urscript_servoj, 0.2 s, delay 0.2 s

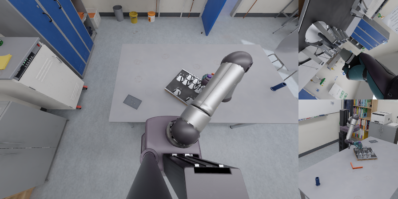R joints 39 68 -22 93 -67 -92 -66, 539 -318 167, 96 -27 -11, 25 96 -13, 0, tips 35 64 103, 20 37 68, 5 36 68, -9 32 64, -22 31 61. Torso joints 742. Base. Camera 2 153 845, 41 1 -91, 1 -100 0
servoj([0.6762, 1.1911, -0.3805, 1.6219, -1.1675, -1.6023, -1.1522])
rq_move(255)
set_thumb([0.035, 0.064, 0.103])
set_index([0.020, 0.037, 0.068])
set_middle([0.005, 0.036, 0.068])
set_ring([-0.009, 0.032, 0.064])
set_little([-0.022, 0.031, 0.061])
set_torso([0.742])
set_base([0.000, 0.000, 0.0000])

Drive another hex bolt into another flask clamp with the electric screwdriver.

servoj([0.6781, 1.1912, -0.3780, 1.6319, -1.1647, -1.6102, -1.1679])
set_thumb([0.034, 0.066, 0.101])
set_index([0.020, 0.044, 0.057])
set_middle([0.005, 0.044, 0.061])
set_ring([-0.010, 0.042, 0.055])
set_little([-0.021, 0.039, 0.048])
